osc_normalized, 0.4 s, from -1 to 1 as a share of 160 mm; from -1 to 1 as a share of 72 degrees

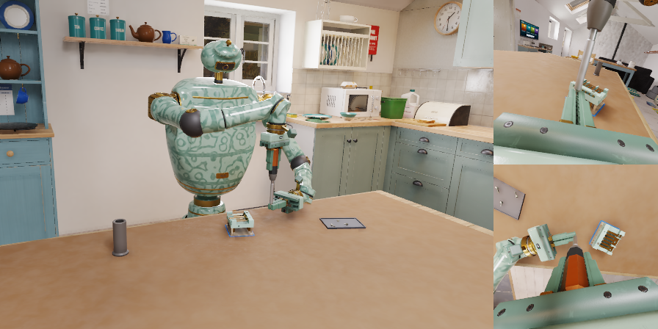R 489 32 226, -2 -2 -100, 33 -94 1, 29. L 490 40 75, 32 -95 -1, -95 -32 0, 3. Base. Camera 1618 -724 549, -84 49 -23, 49 87 4

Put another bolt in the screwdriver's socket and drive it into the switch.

[0.004, 0.002, -0.022, 0.000, 0.000, 0.000, 0.65, 0.000, 0.000, 0.000, 0.000, 0.000, 0.000, 0.92, 0.000, 0.000, 0.000]
